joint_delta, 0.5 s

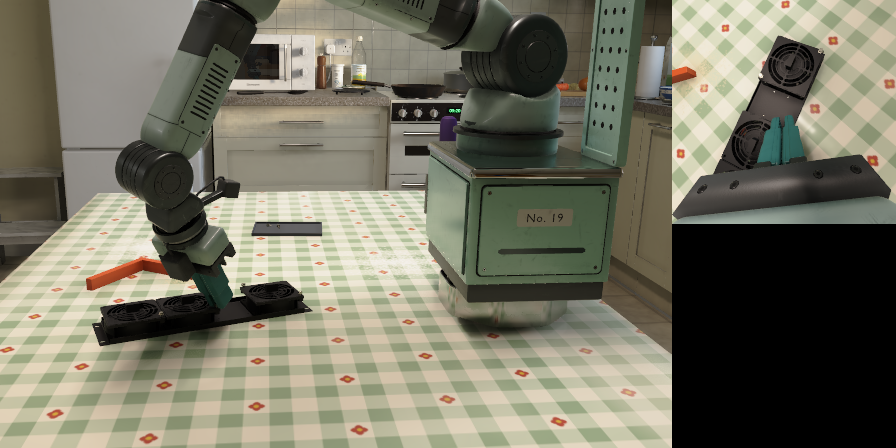R joints -17 64 3 88 -24 56 -16, 434 51 44, -30 -40 -86, -80 60 0, 6. Camera 362 1009 400, -10 -96 -25, -100 10 1

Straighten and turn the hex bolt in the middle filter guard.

R501501499502499497500494
